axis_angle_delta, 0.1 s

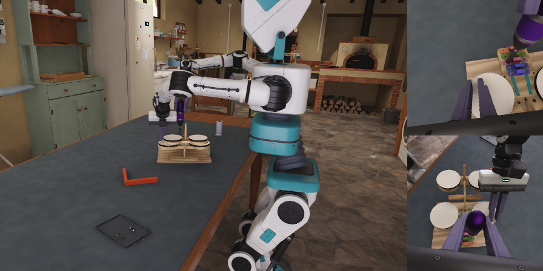R 524 -149 989, -12 59 -79, 98 21 1, 35. L 586 -74 854, 20 -47 -86, -92 -39 0, 12. Base. Camera -5 1240 1311, 27 -92 -29, -96 -29 4

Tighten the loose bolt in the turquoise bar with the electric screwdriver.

right position: -0.4 0.0 1.5; rotation: 0.34 0.94 -0.02 0.4; gripper: 2.5
left position: -0.1 0.0 -0.6; rotation: 0.81 0.54 -0.21 0.4; gripper: 1.3
base: 0.0 0.0 0.0
